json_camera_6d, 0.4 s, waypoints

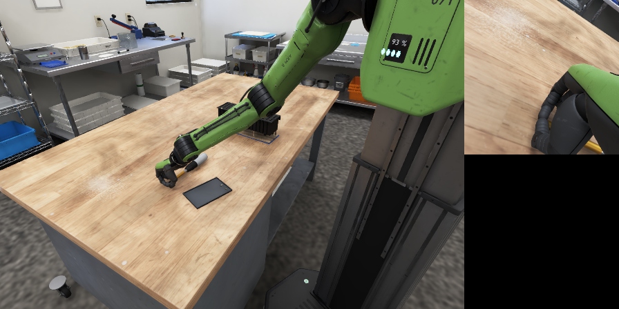R -240 117 949, -5 86 51, -78 -35 52, 0, tips 18 39 105, 20 52 107, 6 44 64, -10 42 57. Base. Camera 606, 0 -84 -54
{"arm": {"position": [-0.240, 0.117, 0.949], "rotation": [-0.625, 0.373, -0.686, -0.780, -0.349, 0.520], "gripper": 0.000, "thumb": [0.018, 0.039, 0.105], "index": [0.020, 0.052, 0.107], "middle": [0.006, 0.044, 0.064], "ring": [-0.010, 0.042, 0.057]}, "base": [0.000, 0.000, 0.000]}

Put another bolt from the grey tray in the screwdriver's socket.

{"arm": {"position": [-0.241, 0.116, 0.951], "rotation": [-0.620, 0.393, -0.678, -0.784, -0.344, 0.517], "gripper": 0.000, "thumb": [0.018, 0.042, 0.104], "index": [0.020, 0.049, 0.106], "middle": [0.006, 0.044, 0.064], "ring": [-0.010, 0.042, 0.058]}, "base": [0.000, 0.000, 0.000]}
